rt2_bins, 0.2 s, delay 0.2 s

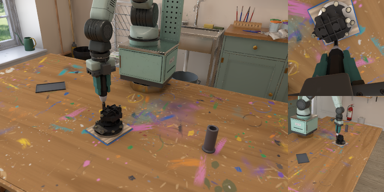R 420 -1 157, -1 1 -100, 89 -45 -1, 30. Camera 1057 463 545, -80 -37 -47, -43 90 3

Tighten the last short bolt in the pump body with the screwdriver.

0 127 128 127 128 128 128 255
